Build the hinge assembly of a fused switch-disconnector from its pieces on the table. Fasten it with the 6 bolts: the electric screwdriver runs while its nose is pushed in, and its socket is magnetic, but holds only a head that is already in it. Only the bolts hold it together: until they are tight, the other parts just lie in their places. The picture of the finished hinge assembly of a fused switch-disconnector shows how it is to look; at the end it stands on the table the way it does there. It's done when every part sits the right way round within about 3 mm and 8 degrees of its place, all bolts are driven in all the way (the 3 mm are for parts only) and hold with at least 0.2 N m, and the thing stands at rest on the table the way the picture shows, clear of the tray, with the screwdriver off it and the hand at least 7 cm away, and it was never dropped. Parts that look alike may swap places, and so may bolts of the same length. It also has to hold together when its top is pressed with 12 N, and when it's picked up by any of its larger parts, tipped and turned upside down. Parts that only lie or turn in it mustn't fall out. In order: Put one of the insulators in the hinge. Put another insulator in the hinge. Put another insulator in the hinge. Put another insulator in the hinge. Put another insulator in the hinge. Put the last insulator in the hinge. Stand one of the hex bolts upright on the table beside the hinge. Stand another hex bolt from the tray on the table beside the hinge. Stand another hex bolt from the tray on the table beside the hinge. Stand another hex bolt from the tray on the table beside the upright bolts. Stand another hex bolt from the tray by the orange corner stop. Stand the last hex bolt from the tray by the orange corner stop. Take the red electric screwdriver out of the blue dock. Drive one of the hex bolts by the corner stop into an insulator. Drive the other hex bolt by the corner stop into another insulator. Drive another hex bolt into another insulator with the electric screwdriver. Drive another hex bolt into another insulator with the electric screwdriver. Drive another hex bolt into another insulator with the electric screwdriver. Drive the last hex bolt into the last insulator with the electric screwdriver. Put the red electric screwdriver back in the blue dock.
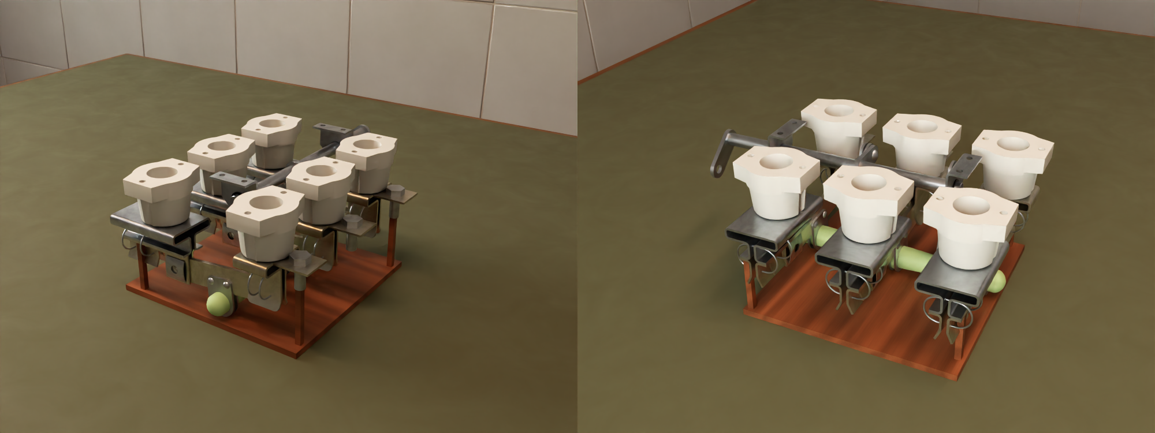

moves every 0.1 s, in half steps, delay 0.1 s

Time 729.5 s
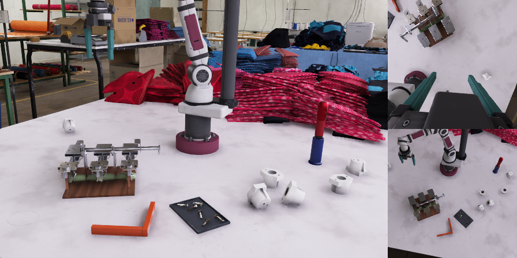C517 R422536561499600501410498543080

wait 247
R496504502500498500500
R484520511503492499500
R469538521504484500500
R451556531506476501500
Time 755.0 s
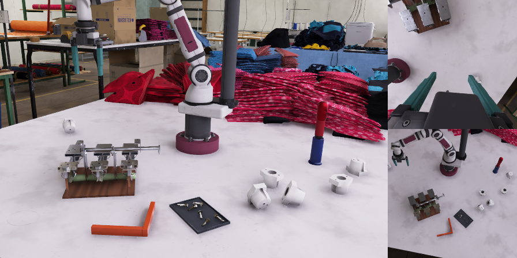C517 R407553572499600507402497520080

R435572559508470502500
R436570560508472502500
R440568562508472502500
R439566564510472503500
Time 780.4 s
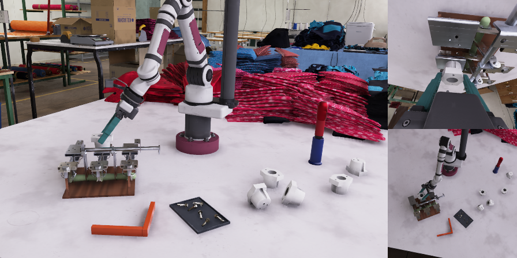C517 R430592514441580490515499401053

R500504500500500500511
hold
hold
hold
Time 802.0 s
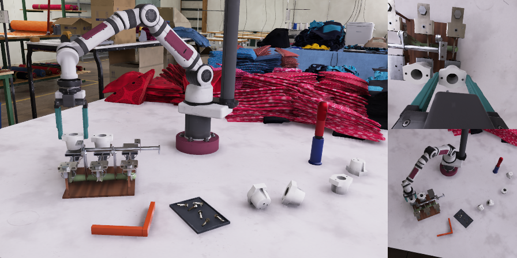C517 R411590512498600500401498486063

R503478499500514500500
R501490498500538500500
R498498499500564500500
R500500500499588497500
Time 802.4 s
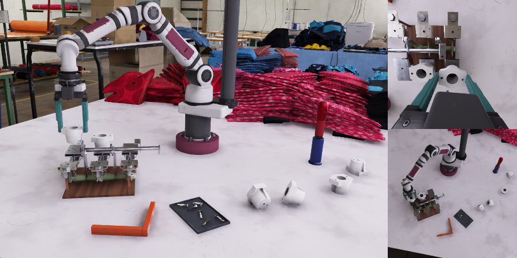C517 R411586512498600500400498499063

R500500500499600497500
R500500500500604500500
R500500500500604500500
R500500500498604499500
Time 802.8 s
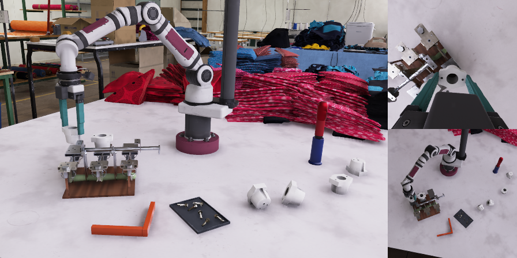C517 R412586512499600501424499565063

R498500499498604499500
R500500500501604498500
R500500500501602498500
R500500500498604499500
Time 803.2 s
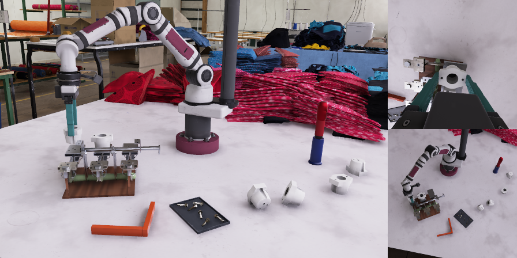C517 R412586511500600501492499600063

R500500500498604499500
R500498500500604500500
R500498500500604500500
R500500500500604500500
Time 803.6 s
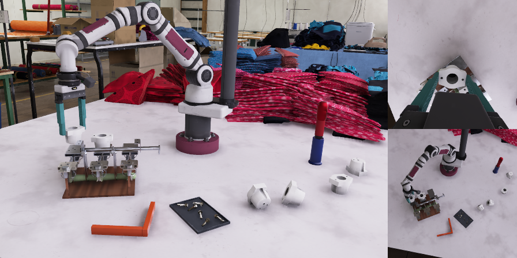C517 R412586511501600500564499577063

R500500500500588500500
R501500498500566500500
R500500500500540500500
hold
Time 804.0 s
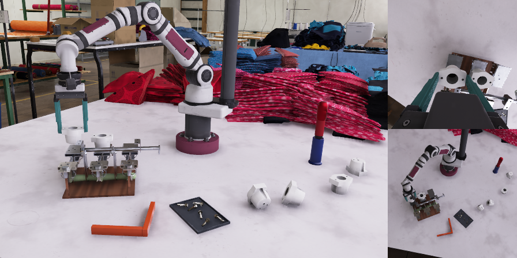C517 R411586510501600499598499522063

hold
hold
hold
R500500500500502500500
hold
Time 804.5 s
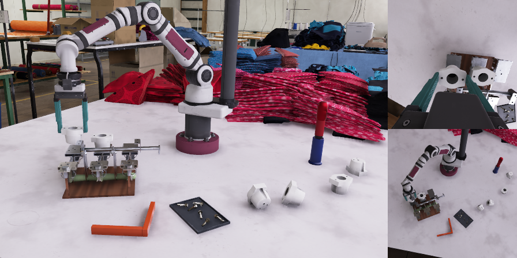C517 R411586510501600499599499515063

hold
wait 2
R500506500
R503520499
R503528499
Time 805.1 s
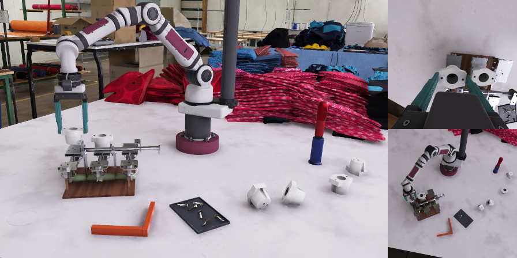C517 R411587510501600499599499514063

R502524501
R500516500
R500512500
R501508498
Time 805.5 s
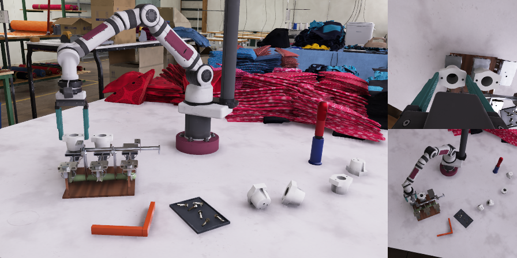C517 R412592510501600499599499514063

hold
hold
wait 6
R498504499498500499514
R498504499498500499510
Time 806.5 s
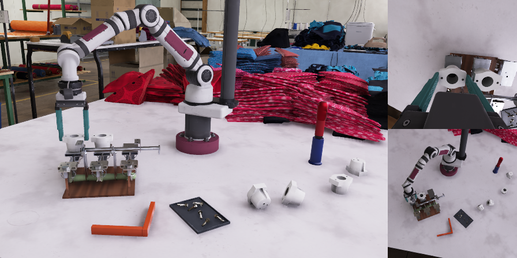C517 R412593510501600499599499514063

hold
hold
hold
hold
hold
